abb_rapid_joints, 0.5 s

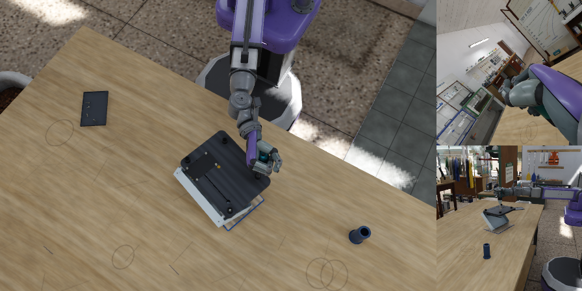R joints -25 94 61 85 -26 2, 654 428 344, 3 100 -3, 100 -3 8, 0, tips 35 65 101, 18 32 74, 6 29 74, -8 26 68, -19 28 69. Torso joints 545. Base. Camera 1023 477 1300, -33 -22 -92, -53 85 -2
MoveAbsJ [-25.2,94.4,61.2,84.5,-26.2,2.0], vmax, fine, tool0;
g_MoveTo 0.0;
Set_thumb [35.4,65.5,101.3];
Set_index [18.3,32.0,74.3];
Set_middle [5.9,28.9,74.2];
Set_ring [-8.4,26.3,68.5];
Set_little [-18.7,27.6,68.9];
Set_torso [545.0];
Set_base [0.0,0.0,0.0];

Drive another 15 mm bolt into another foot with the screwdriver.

MoveAbsJ [-25.2,93.9,61.0,86.8,-26.1,0.2], vmax, fine, tool0;
Set_thumb [34.4,66.5,101.3];
Set_index [18.6,31.4,73.3];
Set_middle [6.0,28.8,73.8];
Set_ring [-8.7,26.1,64.4];
Set_little [-17.6,27.5,52.8];
Set_base [0.1,0.0,0.0];
